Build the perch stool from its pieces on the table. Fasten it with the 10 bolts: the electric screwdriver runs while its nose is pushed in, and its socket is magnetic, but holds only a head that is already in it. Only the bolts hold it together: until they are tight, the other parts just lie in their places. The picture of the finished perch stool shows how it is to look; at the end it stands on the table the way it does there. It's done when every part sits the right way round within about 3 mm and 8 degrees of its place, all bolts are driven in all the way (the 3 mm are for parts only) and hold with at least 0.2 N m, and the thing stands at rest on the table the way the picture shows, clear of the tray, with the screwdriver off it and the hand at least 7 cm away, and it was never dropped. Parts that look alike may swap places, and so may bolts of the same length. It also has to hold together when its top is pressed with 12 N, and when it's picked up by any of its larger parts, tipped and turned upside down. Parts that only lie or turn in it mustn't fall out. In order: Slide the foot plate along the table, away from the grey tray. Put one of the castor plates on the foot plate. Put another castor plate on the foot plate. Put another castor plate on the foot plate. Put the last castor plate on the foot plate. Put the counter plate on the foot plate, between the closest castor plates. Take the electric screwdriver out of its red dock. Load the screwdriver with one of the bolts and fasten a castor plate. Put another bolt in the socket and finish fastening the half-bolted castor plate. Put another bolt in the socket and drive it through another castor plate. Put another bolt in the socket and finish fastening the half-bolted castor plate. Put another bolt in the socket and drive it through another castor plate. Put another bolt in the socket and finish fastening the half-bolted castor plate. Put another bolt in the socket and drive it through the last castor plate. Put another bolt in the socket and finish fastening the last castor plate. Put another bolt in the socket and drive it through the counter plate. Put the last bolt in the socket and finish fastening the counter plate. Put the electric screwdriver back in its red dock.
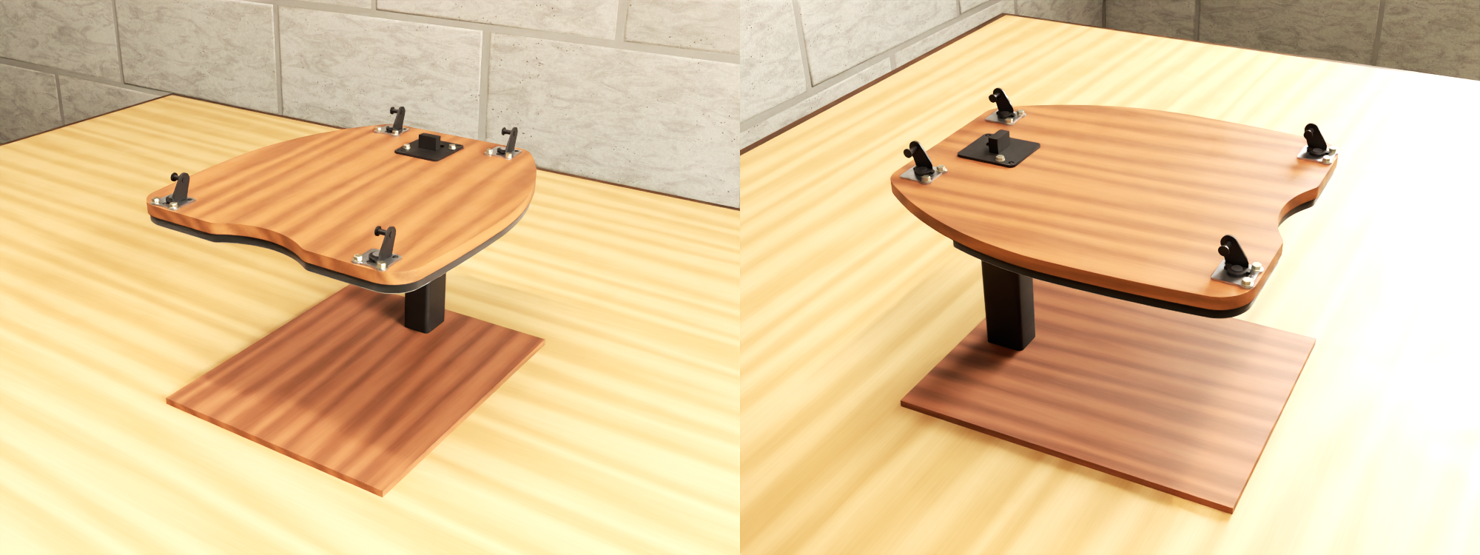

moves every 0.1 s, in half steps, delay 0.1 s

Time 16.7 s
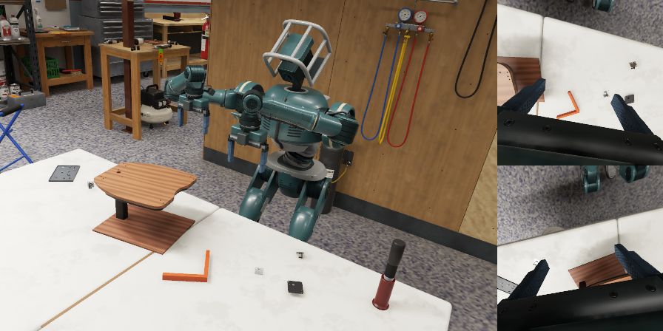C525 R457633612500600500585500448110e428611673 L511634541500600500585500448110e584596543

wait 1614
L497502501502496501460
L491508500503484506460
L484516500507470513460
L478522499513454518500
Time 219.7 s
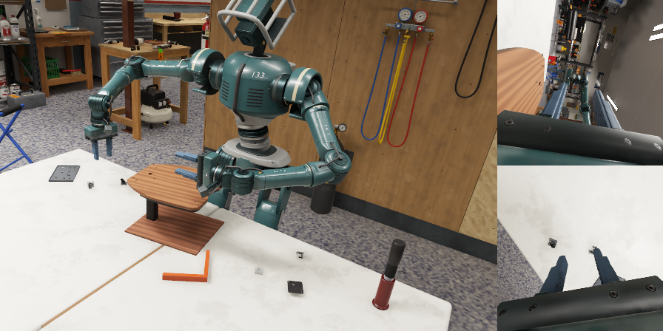C525 R372667600501600500432501427044e388590670 L457625518409500542500400500044e577619522

R452576521500558500500
R458564518499548502500
R463554514501540503500
R472540510502532501500e496512482
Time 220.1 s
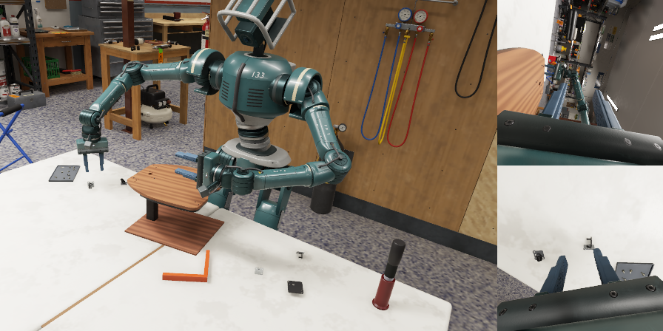C525 R361684604501600500408501461044e388595666 L457625518409500542499400500044e577619522

R482530508500522500500
R488516505499514502500
R496506503
hold
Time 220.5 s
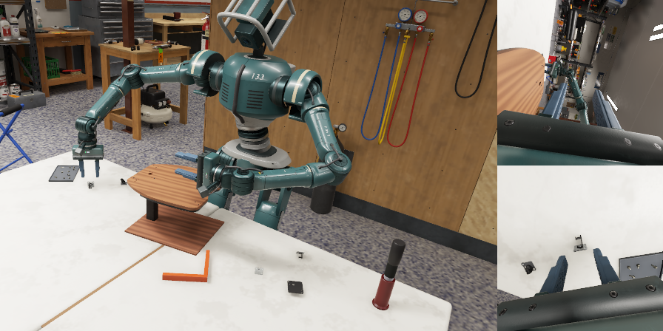C525 R357691606500600500402501478044e387598663 L457625518409500542499400500044e578620522

hold
R501500498
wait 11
R500502500
R500510500
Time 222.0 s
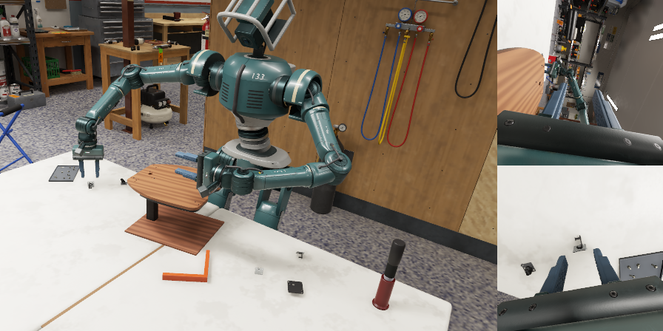C525 R357691606500600500402500479044e387598663 L457625518409500542500400500044e577620522

R501520503
R503530504
R502536505
R500536504
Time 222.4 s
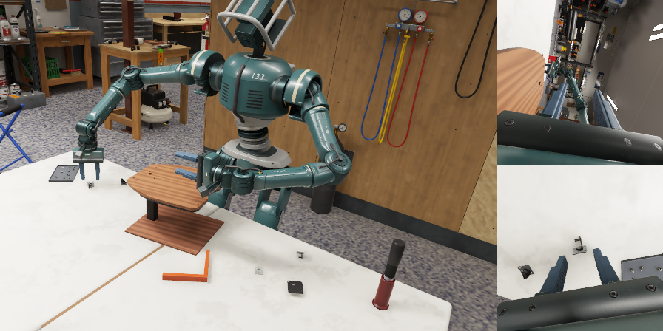C525 R357695606500600500402500479044e387599662 L457625518409500542500400500044e577620522

R499530502
R499522502
R499514502
hold
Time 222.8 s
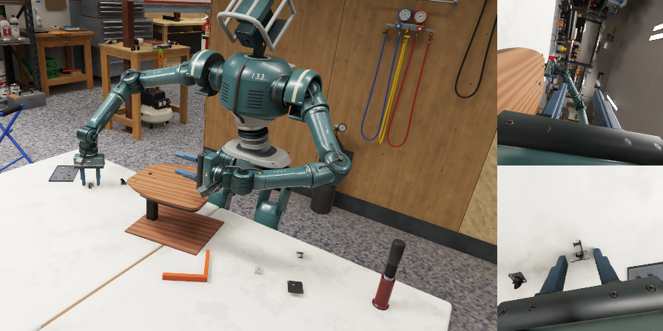C525 R357701607500600500402500479044e388602660 L457625518409500542500400500044e578620522

R500502500
R500500500500498500472
hold
R500500500500500500500
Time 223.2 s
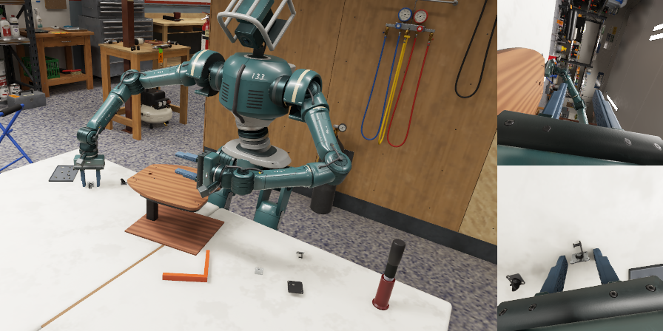C525 R357702607500600500402500478040e388603659 L457625518409500542500400500044e578620522

hold
hold
R500492500
R501480498
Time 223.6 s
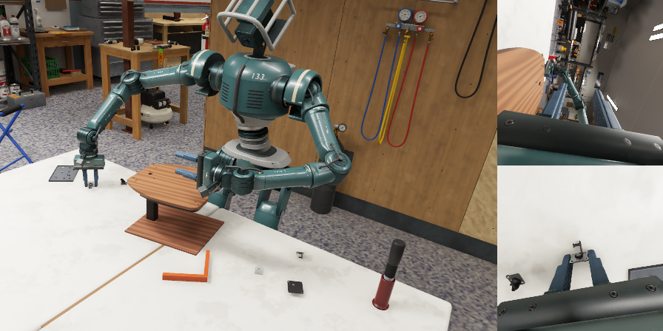C525 R357702607500600500402500478027e388603659 L457625518409500542500400500044e578620522

R499468497
R499462497
R499464497
R499472497
